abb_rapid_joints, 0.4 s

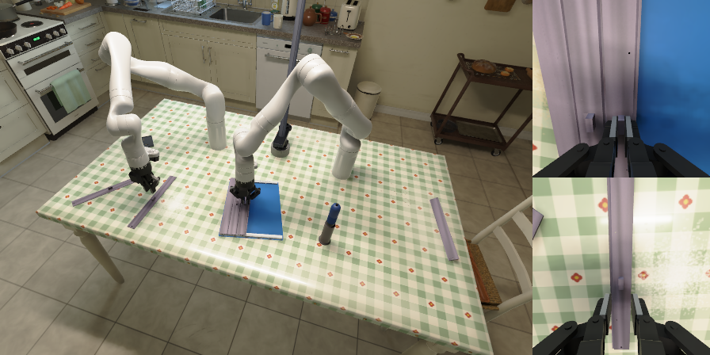R joints -50 55 -64 100 55 62 144, 505 -437 844, 0 0 -100, 4 100 0, 23. L joints 39 46 -13 91 14 44 108, 410 -47 804, 0 0 -100, -24 97 0, 7. Camera 1116 223 1705, -68 -18 -71, -29 96 4
T_ROB_R: MoveAbsJ [-49.8,54.9,-63.6,100.4,55.5,62.5,144.5], vmax, fine, tool0;
T_ROB_R: g_MoveTo 23.4;
T_ROB_L: MoveAbsJ [39.0,46.3,-13.1,91.1,13.6,44.1,108.2], vmax, fine, tool0;
T_ROB_L: g_MoveTo 6.7;

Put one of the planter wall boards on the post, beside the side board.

T_ROB_L: MoveAbsJ [39.0,46.4,-13.1,91.2,13.6,43.8,108.1], vmax, fine, tool0;
T_ROB_L: g_MoveTo 22.1;
